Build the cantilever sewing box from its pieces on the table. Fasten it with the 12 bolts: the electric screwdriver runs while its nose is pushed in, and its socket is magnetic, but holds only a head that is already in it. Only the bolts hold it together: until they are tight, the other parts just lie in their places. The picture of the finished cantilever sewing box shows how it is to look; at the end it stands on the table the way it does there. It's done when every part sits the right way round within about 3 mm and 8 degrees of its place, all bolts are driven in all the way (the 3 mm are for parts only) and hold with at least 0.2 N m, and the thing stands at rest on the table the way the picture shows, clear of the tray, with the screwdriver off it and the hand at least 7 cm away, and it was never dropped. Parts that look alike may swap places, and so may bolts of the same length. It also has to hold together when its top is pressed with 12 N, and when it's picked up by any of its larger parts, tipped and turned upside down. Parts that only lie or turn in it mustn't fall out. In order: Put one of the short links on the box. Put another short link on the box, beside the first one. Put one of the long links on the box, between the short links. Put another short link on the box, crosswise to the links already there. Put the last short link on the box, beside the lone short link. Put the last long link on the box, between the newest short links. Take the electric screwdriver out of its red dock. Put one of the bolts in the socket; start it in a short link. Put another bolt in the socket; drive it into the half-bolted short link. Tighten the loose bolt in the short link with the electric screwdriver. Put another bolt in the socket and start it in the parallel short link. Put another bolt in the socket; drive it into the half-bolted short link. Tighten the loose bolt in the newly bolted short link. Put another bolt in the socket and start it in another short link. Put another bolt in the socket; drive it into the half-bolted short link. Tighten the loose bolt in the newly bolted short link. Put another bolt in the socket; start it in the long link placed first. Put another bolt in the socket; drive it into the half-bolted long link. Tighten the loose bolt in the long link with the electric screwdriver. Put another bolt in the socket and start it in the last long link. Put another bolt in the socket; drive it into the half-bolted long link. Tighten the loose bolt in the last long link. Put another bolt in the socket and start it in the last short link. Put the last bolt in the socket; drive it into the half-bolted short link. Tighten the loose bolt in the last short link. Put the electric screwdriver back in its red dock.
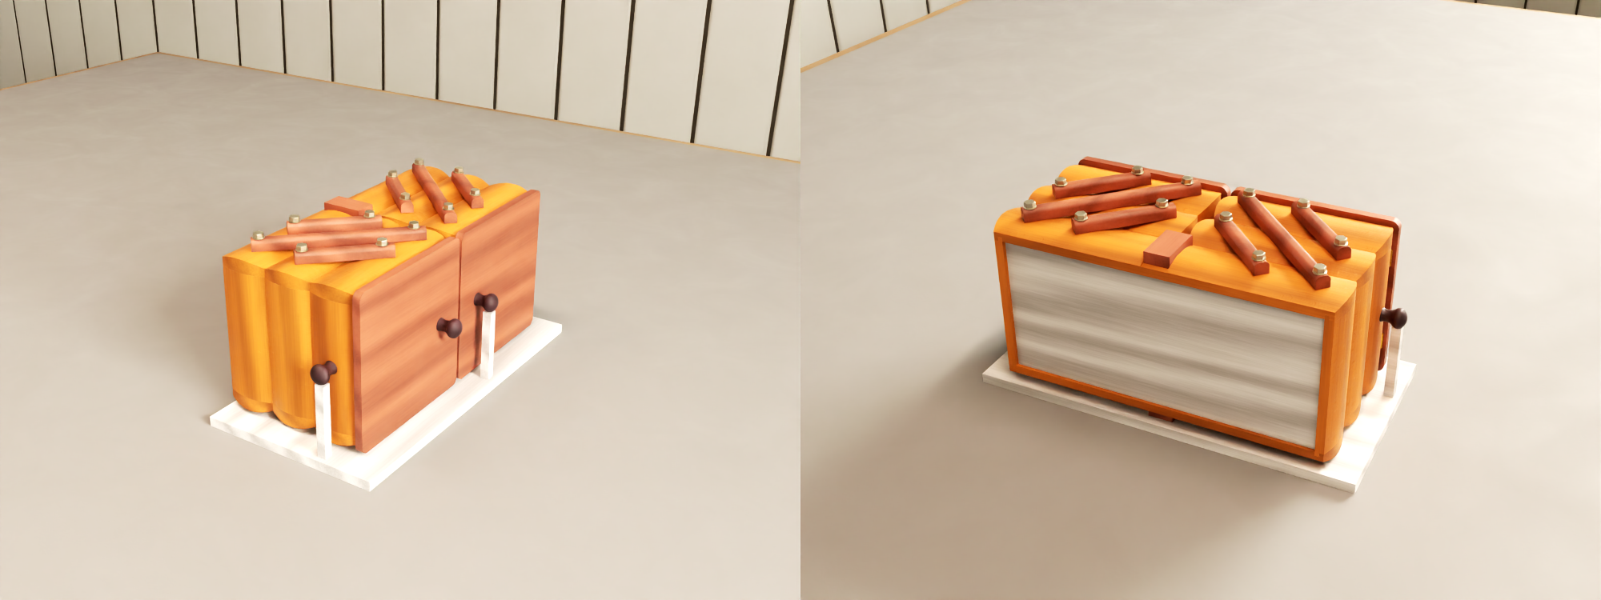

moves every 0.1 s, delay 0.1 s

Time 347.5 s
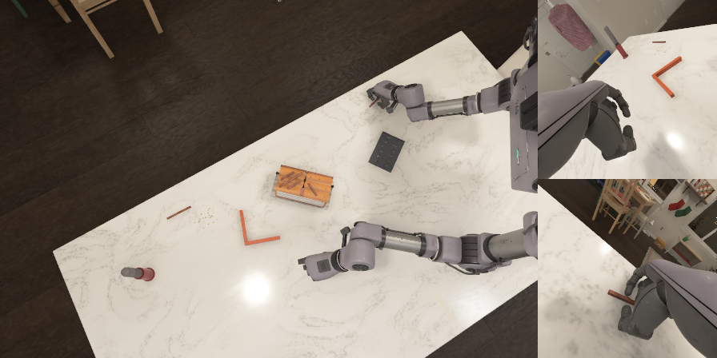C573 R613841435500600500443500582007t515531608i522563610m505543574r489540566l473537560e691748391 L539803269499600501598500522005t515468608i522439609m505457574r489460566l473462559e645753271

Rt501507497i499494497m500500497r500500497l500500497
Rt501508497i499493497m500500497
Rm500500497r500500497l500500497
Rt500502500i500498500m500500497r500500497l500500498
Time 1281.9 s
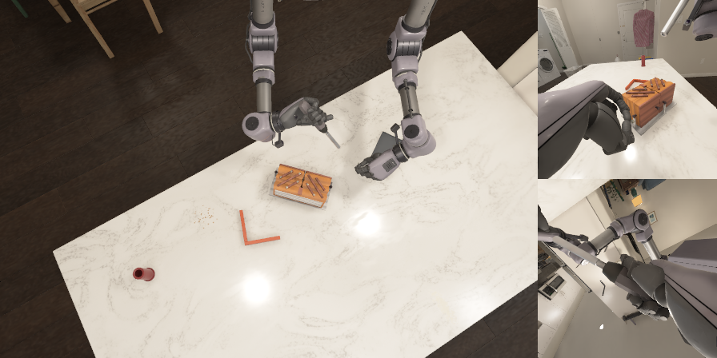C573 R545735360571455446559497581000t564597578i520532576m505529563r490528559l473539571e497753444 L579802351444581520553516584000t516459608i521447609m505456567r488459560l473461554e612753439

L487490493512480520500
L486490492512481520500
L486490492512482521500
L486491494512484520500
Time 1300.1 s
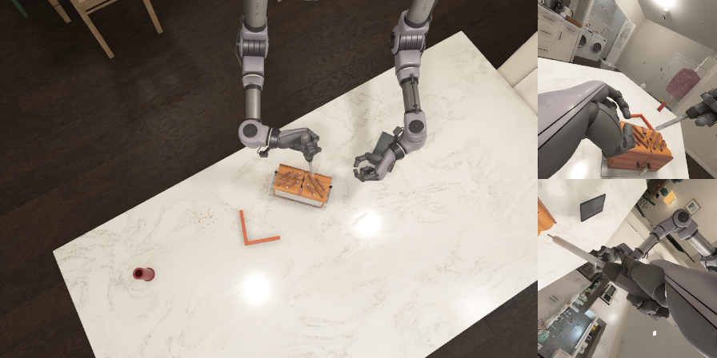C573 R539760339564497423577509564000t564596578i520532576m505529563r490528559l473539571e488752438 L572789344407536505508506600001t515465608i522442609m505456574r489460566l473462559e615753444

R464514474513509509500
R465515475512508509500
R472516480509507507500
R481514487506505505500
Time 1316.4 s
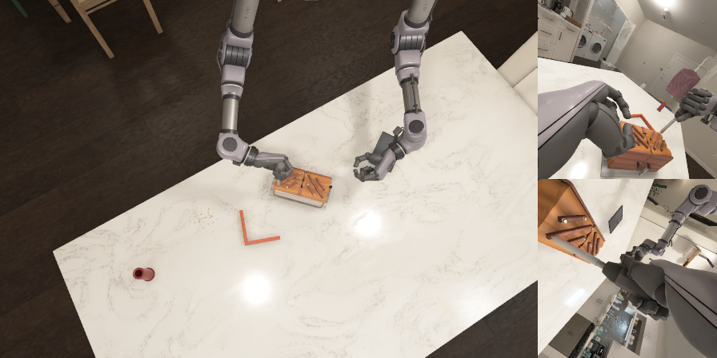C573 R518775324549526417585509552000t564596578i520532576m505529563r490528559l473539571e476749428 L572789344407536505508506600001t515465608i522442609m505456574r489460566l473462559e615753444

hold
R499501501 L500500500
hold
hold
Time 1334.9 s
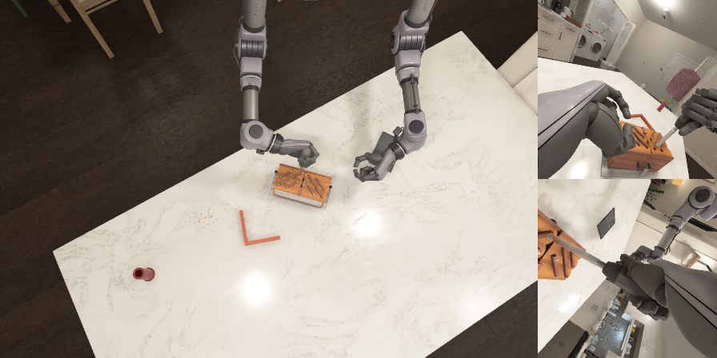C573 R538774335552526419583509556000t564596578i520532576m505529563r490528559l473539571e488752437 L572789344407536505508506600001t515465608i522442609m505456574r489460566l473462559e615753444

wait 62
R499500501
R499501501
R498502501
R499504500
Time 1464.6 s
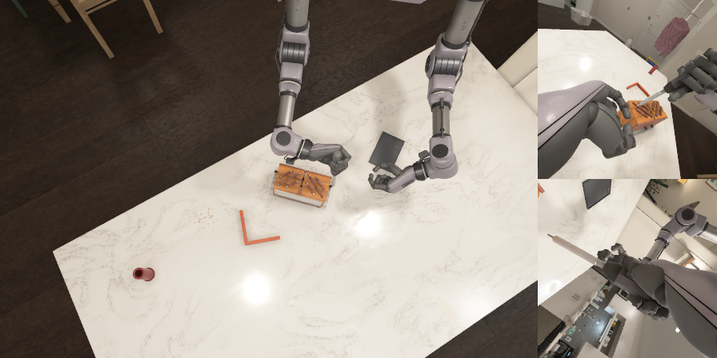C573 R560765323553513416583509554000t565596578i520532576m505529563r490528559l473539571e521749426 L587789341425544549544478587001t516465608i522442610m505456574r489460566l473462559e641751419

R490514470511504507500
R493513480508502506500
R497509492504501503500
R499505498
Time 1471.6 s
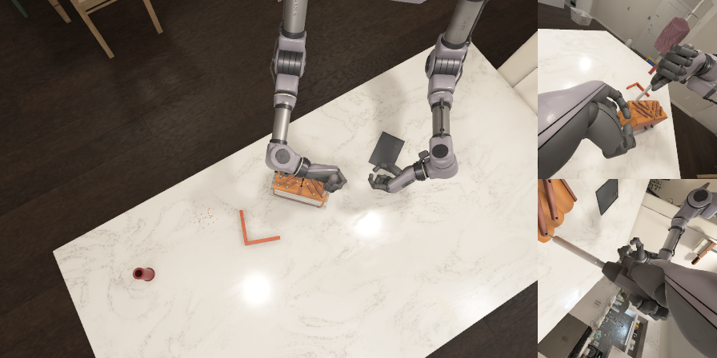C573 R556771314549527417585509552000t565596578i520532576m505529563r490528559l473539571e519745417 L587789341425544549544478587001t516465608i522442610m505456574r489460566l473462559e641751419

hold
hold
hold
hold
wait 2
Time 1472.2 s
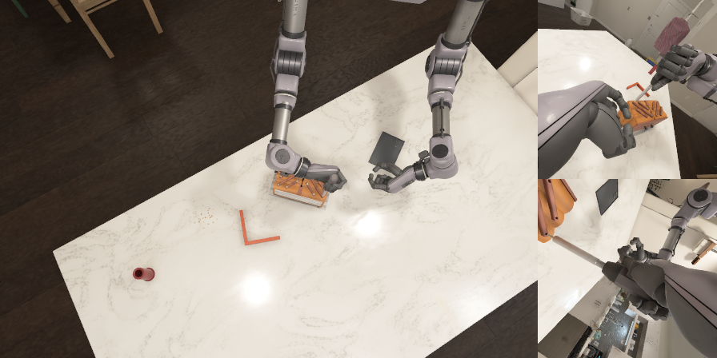C573 R556771314549527417585509552000t565596578i520532576m505529563r490528559l473539571e519745417 L587789341425544549544478587001t516465608i522442610m505456574r489460566l473462559e641751419

hold
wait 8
R500501499
R501505498
R501506498
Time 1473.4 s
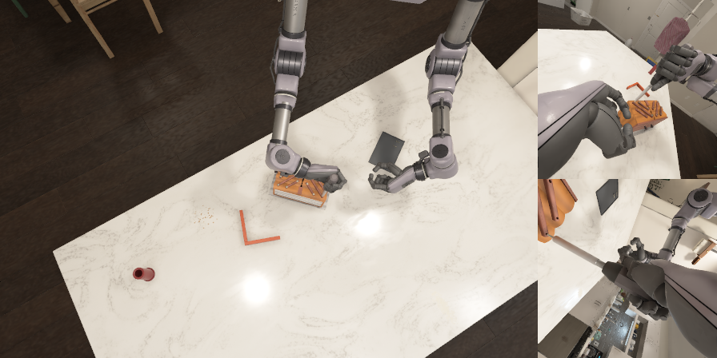C573 R556772314549527417585509552000t565596578i520532576m505529563r490528559l473539571e519745417 L587789341425544549544478587001t516465608i522442610m505456574r489460566l473462559e641751419

hold
R499499500
hold
hold
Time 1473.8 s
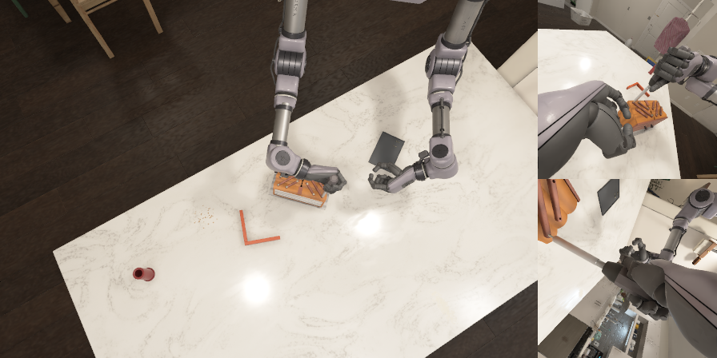C573 R556773313549527417585509552000t565596578i520532576m505529563r490528559l473539571e519745417 L587789341425544549544478587001t516465608i522442610m505456574r489460566l473462559e641751419

hold
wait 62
R500502500
R501506500
R501506500
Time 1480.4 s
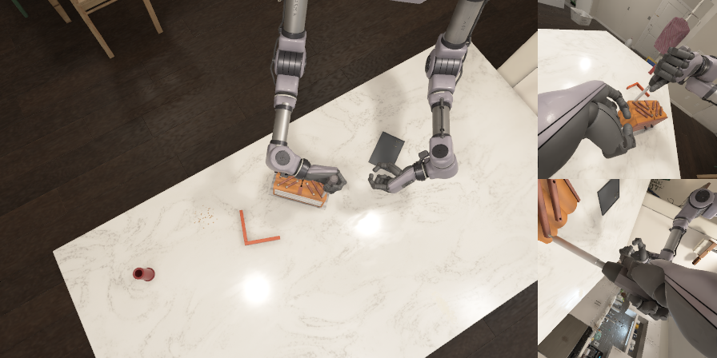C573 R556773314549527417585509552000t565596578i520532576m505529563r490528559l473539571e519745417 L587789341425544549544478587001t516465608i522442610m505456574r489460566l473462559e641751419

hold
R500501499
R500500500
hold
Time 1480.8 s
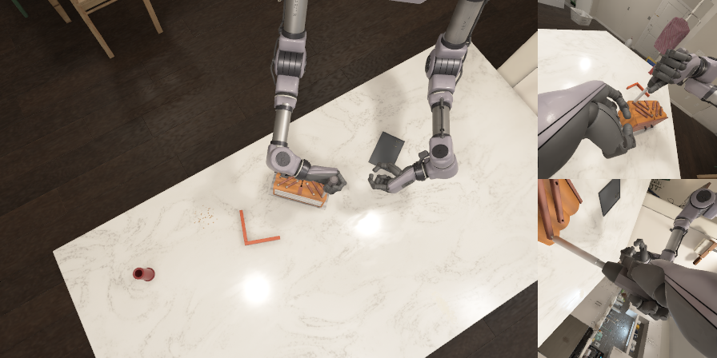C573 R557775313548528417585509552000t565596578i520532576m505529563r490528559l473539571e519744416 L587789341425544549544478587001t516465608i522442610m505456574r489460566l473462559e641751419

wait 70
R500501500
hold
R500502501
R500503501
R500504501 L500500500
hold
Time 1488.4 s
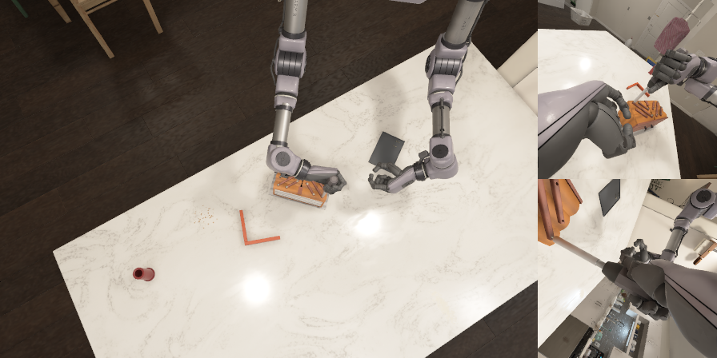C573 R557775313548528417585509552000t565596578i520532576m505529563r490528559l473539571e519744416 L587789341425544549544478587001t516465608i522442610m505456574r489460566l473462559e641751419

R500503500
hold
hold
R500503501
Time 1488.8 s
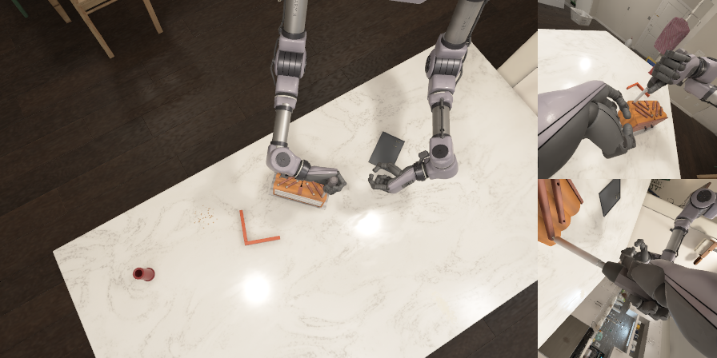C573 R557775313548528417585509552000t565596578i520532576m505529563r490528559l473539571e519744416 L587789341425544549544478587001t516465608i522442610m505456574r489460566l473462559e641751419

R499503501
hold
hold
R499503501
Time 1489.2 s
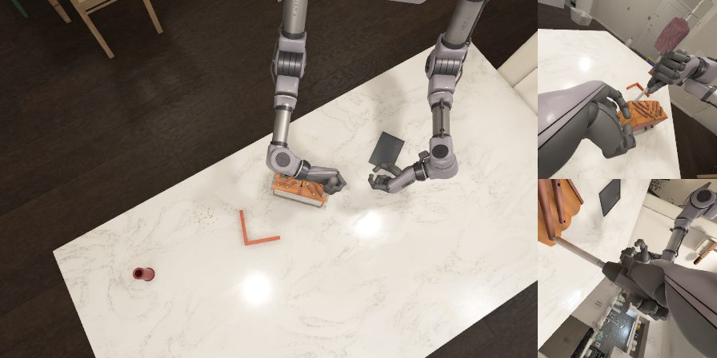C573 R556775313548528417585509552000t565596578i520532576m505529563r490528559l473539571e519744416 L587789341425544549544478587001t516465608i522442610m505456574r489460566l473462559e641751419

hold
R499504501
hold
hold
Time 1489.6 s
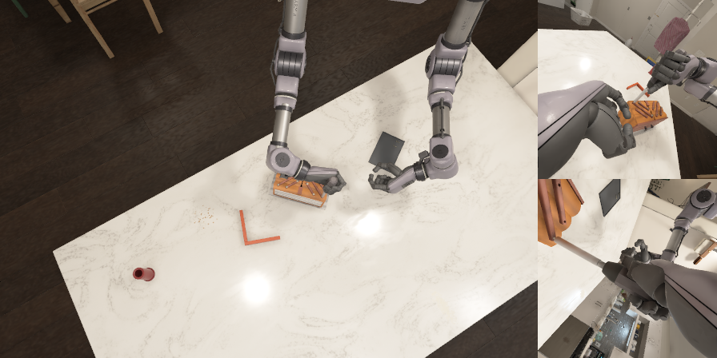C573 R556776313548528417585509552000t565596578i520532576m505529563r490528559l473539571e519744416 L587789341425544549544478587001t516465608i522442610m505456574r489460566l473462559e641751419

hold
R500503502
hold
hold
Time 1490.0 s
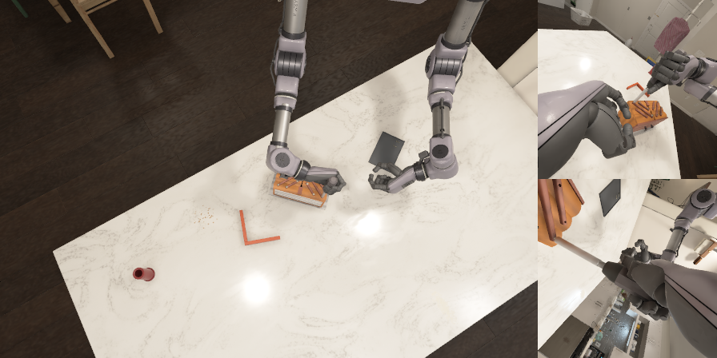C573 R556776313548528417585509552000t565596578i520532576m505529563r490528559l473539571e519744416 L587789341425544549544478587001t516465608i522442610m505456574r489460566l473462559e641751419

R500504501
hold
R500504501
hold
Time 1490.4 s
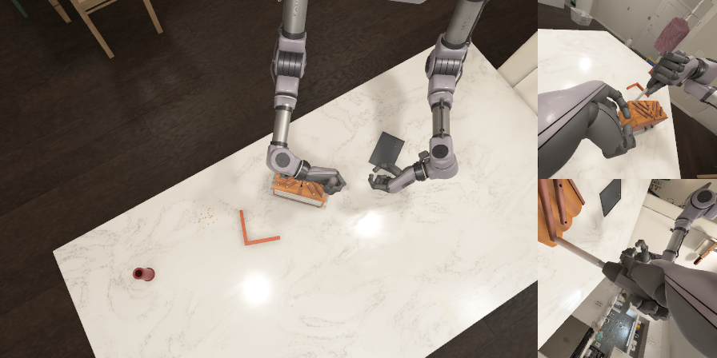C573 R556776313548528417585509552000t565596578i520532576m505529563r490528559l473539571e519744416 L587789341425544549544478587001t516465608i522442610m505456574r489460566l473462559e641751419

hold
hold
R500504501
hold
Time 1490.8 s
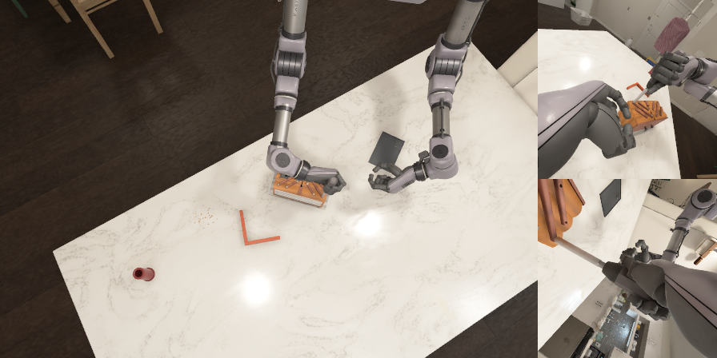C573 R556776313548528417585509552000t565596578i520532576m505529563r490528559l473539571e519744416 L587789341425544549544478587001t516465608i522442610m505456574r489460566l473462559e641751419

hold
hold
R500504501
hold
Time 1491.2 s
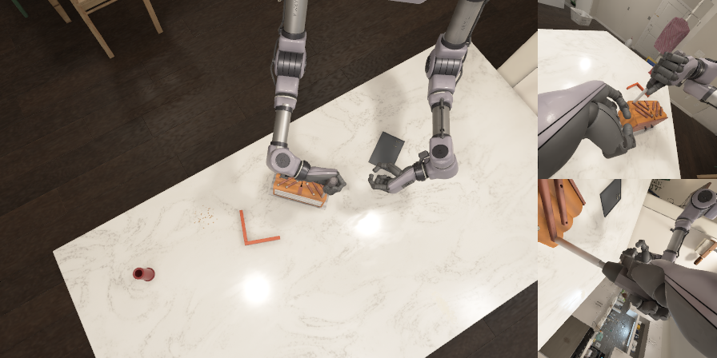C573 R556776313548528417585509552000t565596578i520532576m505529563r490528559l473539571e519744416 L587789341425544549544478587001t516465608i522442610m505456574r489460566l473462559e641751419

R500504501
hold
hold
hold
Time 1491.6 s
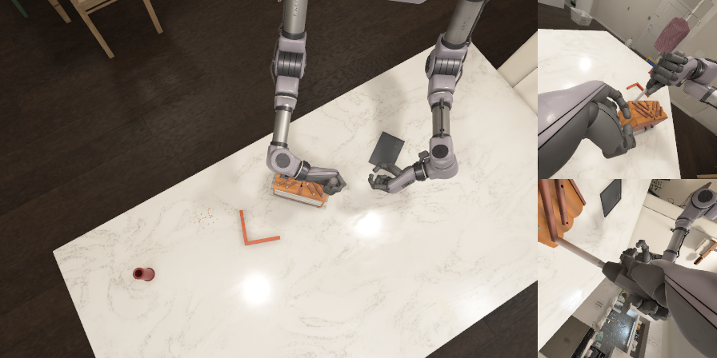C573 R556777313548528417585509552000t565596578i520532576m505529563r490528559l473539571e519744416 L587789341425544549544478587001t516465608i522442610m505456574r489460566l473462559e641751419

hold
hold
hold
hold
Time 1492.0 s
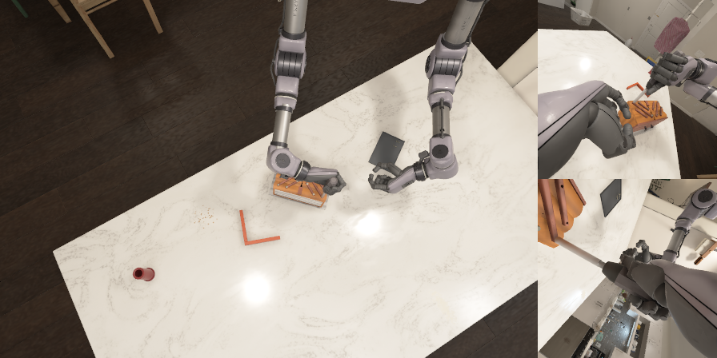C573 R556777313548528417585509552000t565596578i520532576m505529563r490528559l473539571e519744416 L587789341425544549544478587001t516465608i522442610m505456574r489460566l473462559e641751419

hold
hold
hold
hold
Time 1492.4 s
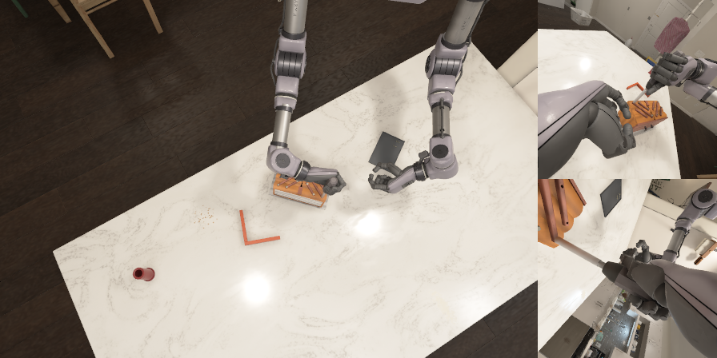C573 R556777313548528417585509552000t565596578i520532576m505529563r490528559l473539571e519744416 L587789341425544549544478587001t516465608i522442610m505456574r489460566l473462559e641751419

hold
hold
R500503501
hold
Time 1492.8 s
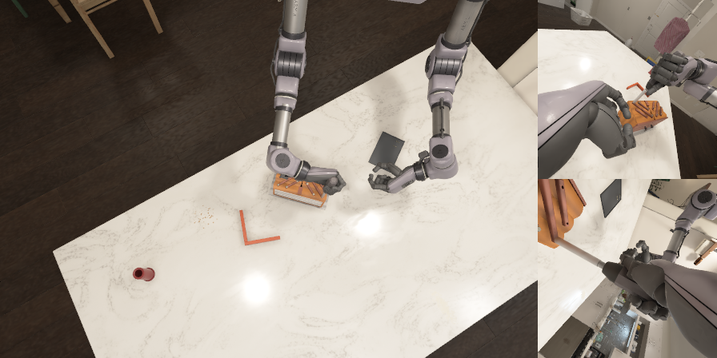C573 R556777313549528417584509553000t565596578i520533576m505529563r490528559l473539571e519744416 L587789341425544549544478587001t516465608i522442610m505456574r489460566l473462559e641751419

hold
hold
hold
hold
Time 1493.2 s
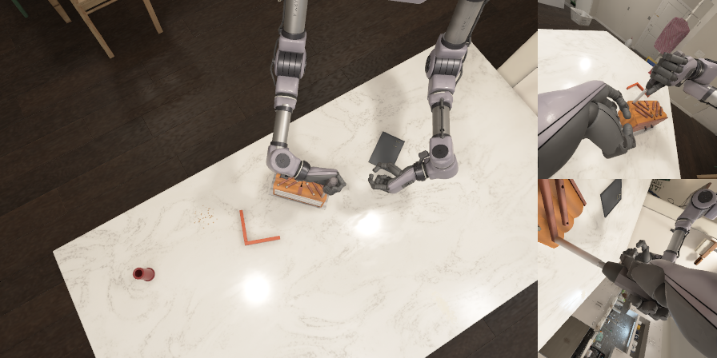C573 R556777313548528417585509553000t565596578i520533576m505529563r490528559l473539571e519744416 L587789341425544549544478587001t516465608i522442610m505456574r489460566l473462559e641751419

hold
hold
hold
hold
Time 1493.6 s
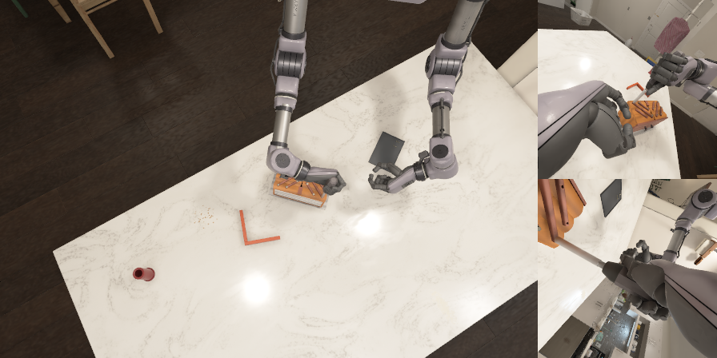C573 R556777313548528417585509553000t565596578i520533576m505529563r490528559l473539571e519744416 L587789341425544549544478587001t516465608i522442610m505456574r489460566l473462559e641751419

hold
hold
hold
hold
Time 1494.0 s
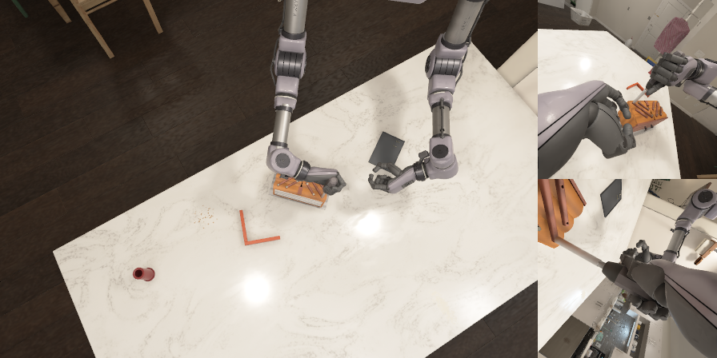C573 R556777313548528417585509553000t565596578i520533576m505529563r490528559l473539571e519744416 L587789341425544549544478587001t516465608i522442610m505456574r489460566l473462559e641751419

hold
hold
hold
hold
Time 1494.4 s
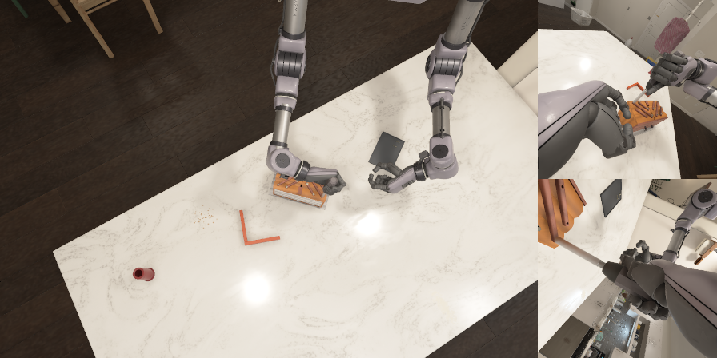C573 R556777313548528417585509553000t565596578i520533576m505529563r490528559l473539571e519744416 L587789341425544549544478587001t516465608i522442610m505456574r489460566l473462559e641751419

hold
hold
hold
hold
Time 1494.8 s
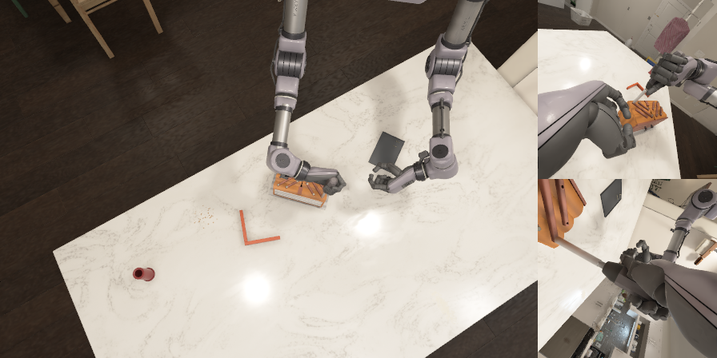C573 R556777313548528417585509553000t565596578i520533576m505529563r490528559l473539571e519744416 L587789341425544549544478587001t516465608i522442610m505456574r489460566l473462559e641751419

hold
hold
hold
hold
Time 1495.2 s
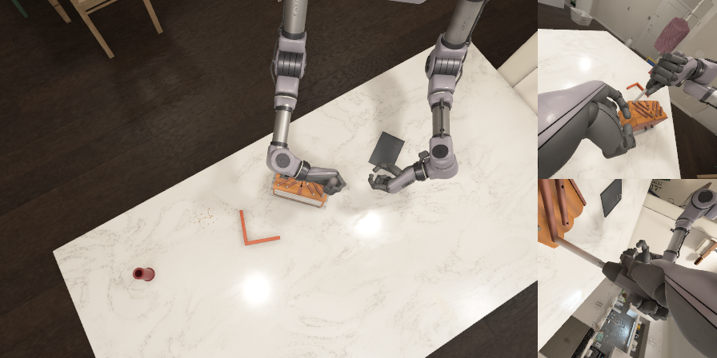C573 R556777313548528417585509553000t565596578i520533576m505529563r490528559l473539571e519744416 L587789341425544549544478587001t516465608i522442610m505456574r489460566l473462559e641751419

hold
hold
hold
hold
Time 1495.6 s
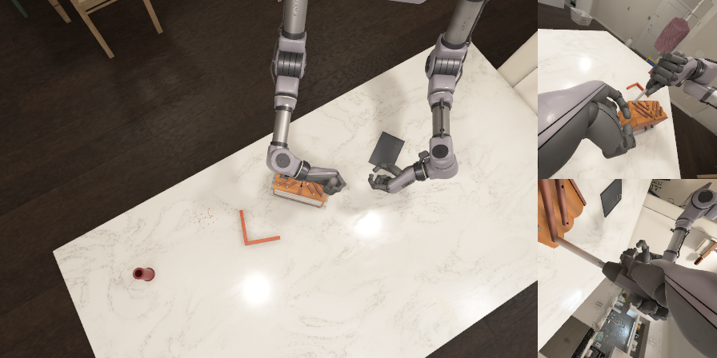C573 R556777313548528417585509553000t565596578i520533576m505529563r490528559l473539571e519744416 L587789341425544549544478587001t516465608i522442610m505456574r489460566l473462559e641751419

hold
hold
hold
hold
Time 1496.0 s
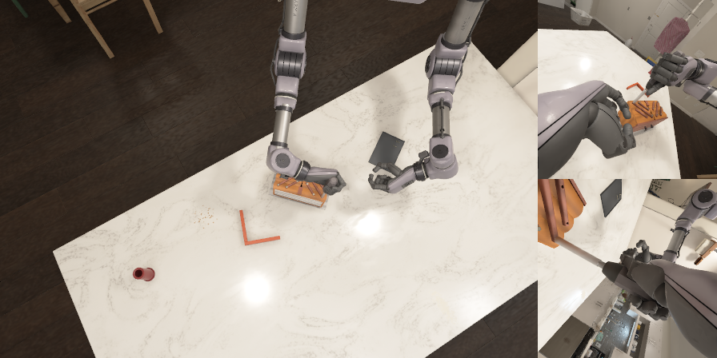C573 R556777313548528417585509553000t565596578i520533576m505529563r490528559l473539571e519744416 L587789341425544549544478587001t516465608i522442610m505456574r489460566l473462559e641751419

hold
hold
hold
hold
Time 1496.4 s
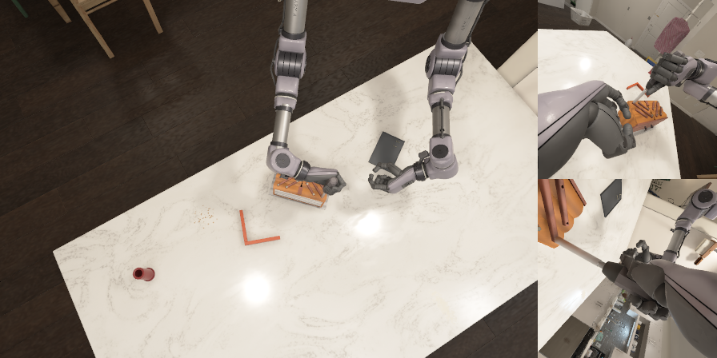C573 R556777313548528417585509553000t565596578i520533576m505529563r490528559l473539571e519744416 L587789341425544549544478587001t516465608i522442610m505456574r489460566l473462559e641751419

hold
hold
R501503502499498499500
R501500503499496499500
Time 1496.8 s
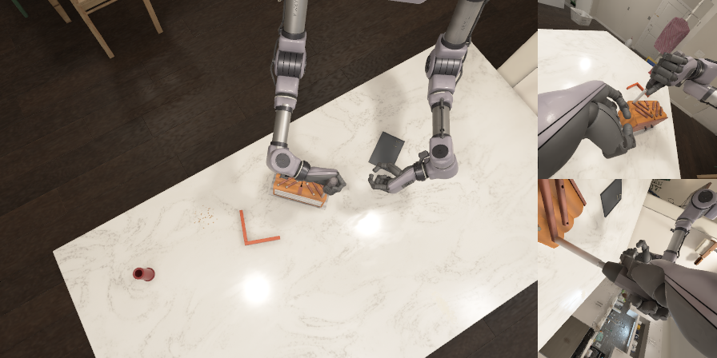C573 R556777313548528417585509552000t565596578i520533576m505529563r490528559l473539571e519744416 L587789341425544549544478587001t516465608i522442610m505456574r489460566l473462559e641751419

R501489502
R501481502499498500500
R500483501
hold
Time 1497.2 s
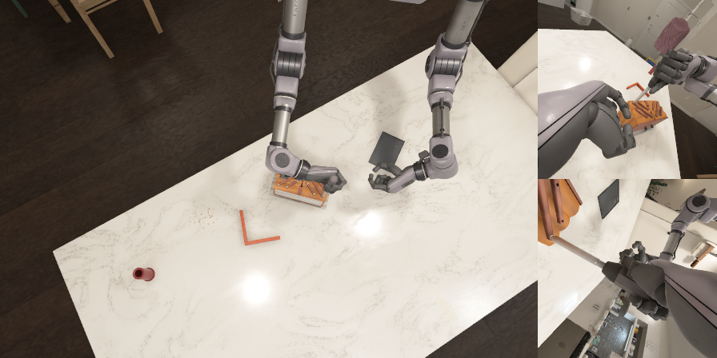C573 R557772314552527419582509556000t565596578i520532576m505529563r490528559l473539571e518744416 L587789341425544549544478587001t516465608i522442610m505456574r489460566l473462559e641751419

hold
hold
hold
hold
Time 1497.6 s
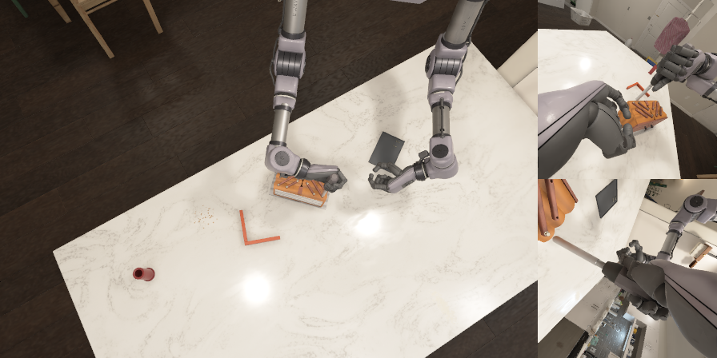C573 R557771314552527419582509556000t565596578i520532576m505529563r490528559l473539571e518744416 L587789341425544549544478587001t516465608i522442610m505456574r489460566l473462559e641751419

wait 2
R499499502
R497499506
R493501513
R488501520
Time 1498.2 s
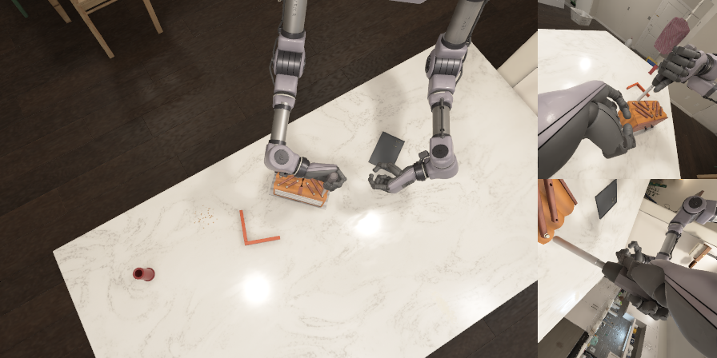C573 R556771317552527419582509556000t565596578i520532576m505529563r490528559l473539571e518745418 L587789341425544549544478587001t516465608i522442610m505456574r489460566l473462559e641751419

R484501525
R482501528
R484502527
R487503524
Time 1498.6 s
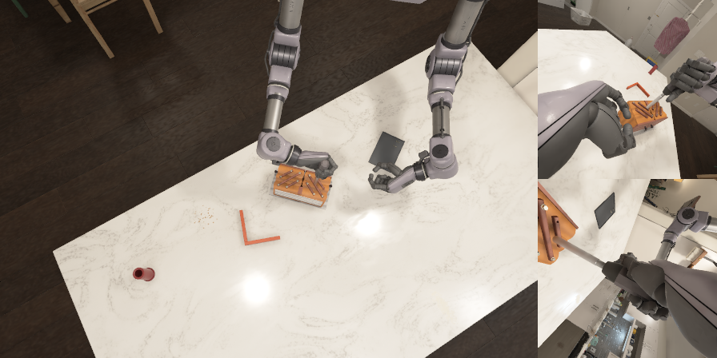C573 R550772327552527419582509556000t565596578i520532576m505529563r490528559l473539571e514748426 L587789341425544549544478587001t516465608i522442610m505456574r489460566l473462559e641751419

R492504517
R495504509
R498503504
R499502501
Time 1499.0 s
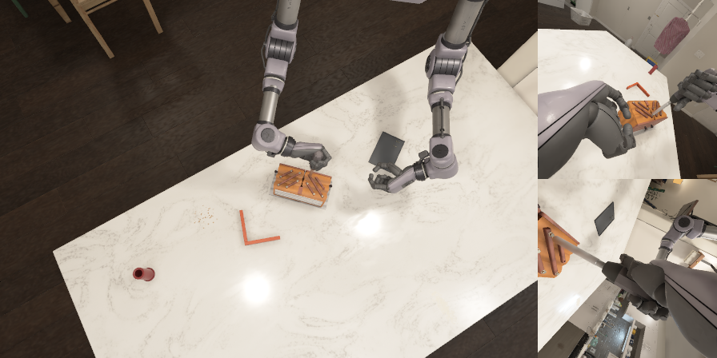C573 R546773333552527419582509556000t565596578i520532576m505529563r490528559l473539571e512750434 L587789341425544549544478587001t516465608i522442610m505456574r489460566l473462559e641751419

hold
hold
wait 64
R500502500
R499505501
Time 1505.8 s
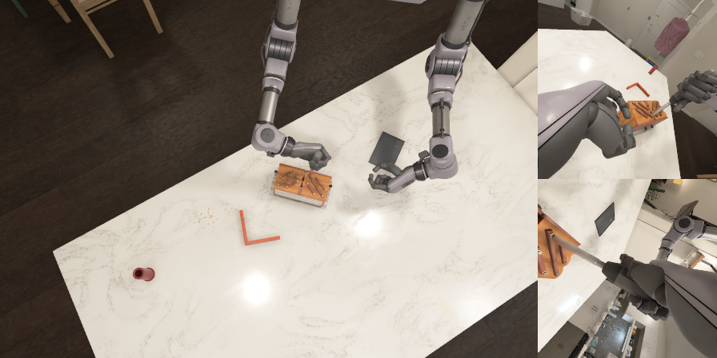C573 R546774333552527419582509556000t565596578i520532576m505529563r490528559l473539571e511750434 L587789341425544549544478587001t516465608i522442610m505456574r489460566l473462559e641751419

R499505501
R500505501
R500505501
R500505501
